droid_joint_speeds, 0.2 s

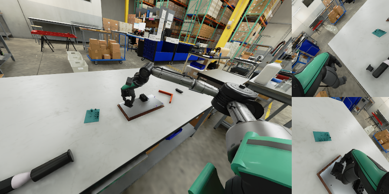R joints 106 69 -90 102 84 -63 13, 574 -288 97, -12 -6 -99, 92 37 -13, 13, tips 15 27 124, 16 66 125, 7 45 63, -11 43 56, -22 42 51. L joints 104 79 -55 111 91 -86 17, 504 324 288, 0 0 -100, -96 27 0, 21, tips 15 -22 124, 15 -72 126, 6 -43 74, -10 -41 66, -22 -39 59. Torso joints 146. Base. Head -38 22. Camera 190 -57 441, 61 -57 -55, -59 -79 16

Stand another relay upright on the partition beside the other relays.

[-0.08, -0.05, 0.13, -0.45, 0.59, -0.02, -1.24, 1.00, 0.000, 0.000, 0.000, 0.000, 0.000, 0.000, 0.000, 0.000, 0.000, 0.000, 0.000, 0.000, 0.000, 0.000, 0.000, 0.01, -0.02, 0.00, -0.02, -0.01, -0.01, 0.00, 0.79, 0.000, 0.000, 0.000, 0.000, 0.000, 0.000, 0.000, 0.000, 0.000, 0.000, 0.000, 0.000, 0.000, 0.000, 0.000, -0.003, 0.000, 0.000, 0.00, 0.00, 0.00]
